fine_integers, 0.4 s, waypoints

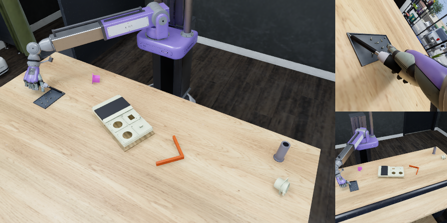R 741 -397 13, 2 -8 -100, 89 45 -1, 0, tips 65 96 79, 21 42 85, 5 34 80, -11 33 76, -27 37 71. Base. Camera 1426 809 1021, -62 -33 -71, -48 88 1
74071,-39668,1335,16170,26228,-807,0,6540,9556,7890,2116,4186,8524,522,3417,7996,-1090,3251,7561,-2702,3674,7086,0,0,0

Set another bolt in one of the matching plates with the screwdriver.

73146,-39574,-378,17236,26247,14,0,6424,9557,7931,2122,4034,8057,529,3394,7502,-1090,3189,7177,-2689,3642,6949,1,-12,2
